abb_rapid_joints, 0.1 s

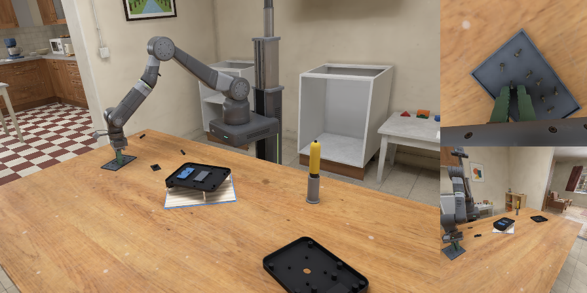R joints 2 63 66 -1 46 0, 685 -90 16, 8 0 -100, -4 -100 0, 11. Torso joints 449. Base. Camera 930 1305 630, -46 -79 -40, -85 53 -8
MoveAbsJ [2.1,63.3,66.3,-0.6,45.6,0.5], vmax, fine, tool0;
g_MoveTo 10.9;
Set_torso [448.9];
Set_base [0.0,0.0,0.0];

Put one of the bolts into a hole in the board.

MoveAbsJ [2.0,63.4,66.1,-0.6,45.7,0.5], vmax, fine, tool0;
